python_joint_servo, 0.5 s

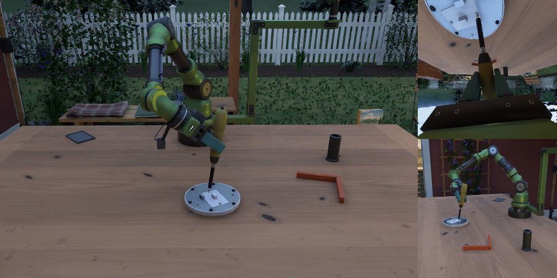R joints 35 38 31 91 5 87 -156, 428 63 156, -12 76 -64, -95 -27 -14, 32. Camera 1311 31 539, -92 1 -38, 1 100 0
arm.servo_j([0.605, 0.671, 0.542, 1.593, 0.087, 1.522, -2.715])
arm.gripper.move(0.032)

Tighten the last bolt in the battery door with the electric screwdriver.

arm.servo_j([0.589, 0.696, 0.533, 1.557, 0.071, 1.543, -2.690])
arm.gripper.move(0.000)
